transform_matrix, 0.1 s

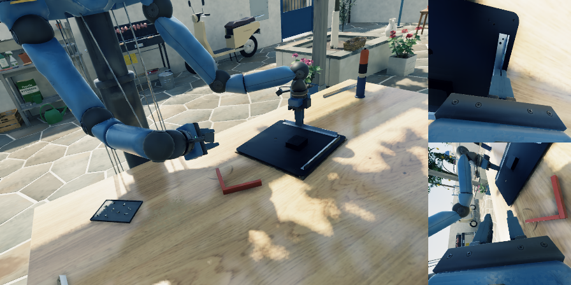R 513 145 951, -42 81 -41, 58 -11 -81, 33. L 403 616 794, 0 0 -100, -23 97 0, 1. Base. Camera 1180 -143 1342, -80 35 -49, 48 86 -16
right matrix: 0.693 0.583 -0.425 0.513 0.584 -0.107 0.805 0.145 0.424 -0.806 -0.414 0.951; gripper: 0.033
left matrix: -0.974 -0.228 0.004 0.403 -0.228 0.974 0.004 0.616 -0.004 0.003 -1.000 0.794; gripper: 0.001
base: 0.000 0.000 0.000

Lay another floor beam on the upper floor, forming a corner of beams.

right matrix: 0.693 0.583 -0.424 0.513 0.583 -0.106 0.806 0.145 0.425 -0.805 -0.413 0.951
left matrix: -0.974 -0.226 0.002 0.402 -0.226 0.974 0.003 0.616 -0.003 0.003 -1.000 0.792; gripper: 0.015
